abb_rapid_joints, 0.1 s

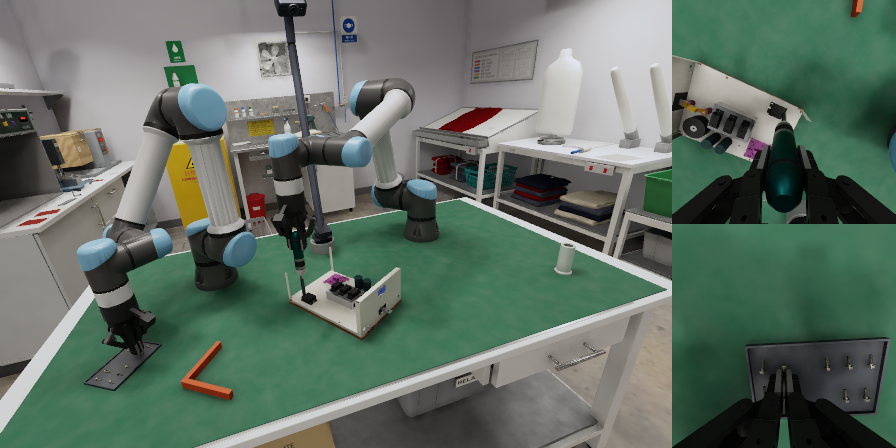R joints -53 2 143 145 90 73, 372 -608 788, 0 0 -100, 81 -58 0, 2. L joints 52 19 88 107 90 19, 330 -146 972, 0 0 -100, -55 -84 0, 30. Camera 1167 -251 1360, -89 24 -38, 29 95 -8
T_ROB_R: MoveAbsJ [-52.7,1.8,143.0,144.9,89.9,73.0], vmax, fine, tool0;
T_ROB_R: g_MoveTo 1.8;
T_ROB_L: MoveAbsJ [52.1,18.6,88.4,107.4,89.9,19.1], vmax, fine, tool0;
T_ROB_L: g_MoveTo 29.7;

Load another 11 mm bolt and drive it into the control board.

T_ROB_R: MoveAbsJ [-52.7,0.3,142.5,143.0,90.0,73.0], vmax, fine, tool0;
T_ROB_R: g_MoveTo 0.0;
T_ROB_L: MoveAbsJ [52.4,18.7,88.3,107.3,90.1,19.3], vmax, fine, tool0;
T_ROB_L: g_MoveTo 19.9;
